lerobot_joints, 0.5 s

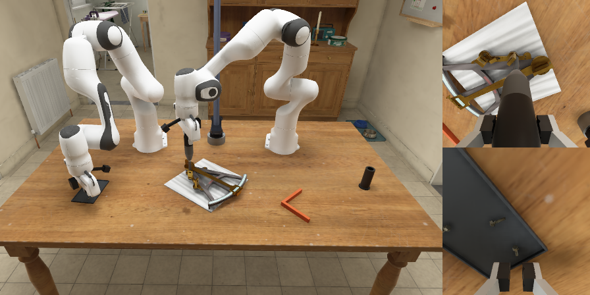R joints -40 22 16 144 -22 16 40, 488 -517 44, 0 0 -100, 70 72 0, 11. L joints 13 12 46 125 -14 46 3, 355 -110 222, 3 0 -100, -91 -42 -3, 37. Camera 1387 28 822, -85 0 -53, -1 100 1
{"right_j1.pos": -40.1, "right_j2.pos": 21.8, "right_j3.pos": 16.0, "right_j4.pos": 143.7, "right_j5.pos": -22.2, "right_j6.pos": 16.0, "right_j7.pos": 40.3, "right_grip.pos": 14, "left_j1.pos": 12.7, "left_j2.pos": 12.4, "left_j3.pos": 46.3, "left_j4.pos": 125.0, "left_j5.pos": -14.3, "left_j6.pos": 46.1, "left_j7.pos": 3.1, "left_grip.pos": 47}

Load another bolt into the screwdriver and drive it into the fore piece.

{"right_j1.pos": -40.1, "right_j2.pos": 21.8, "right_j3.pos": 16.0, "right_j4.pos": 143.7, "right_j5.pos": -22.2, "right_j6.pos": 16.0, "right_j7.pos": 40.3, "right_grip.pos": 14, "left_j1.pos": 12.8, "left_j2.pos": 12.6, "left_j3.pos": 46.1, "left_j4.pos": 125.6, "left_j5.pos": -14.8, "left_j6.pos": 45.0, "left_j7.pos": 3.5, "left_grip.pos": 34}
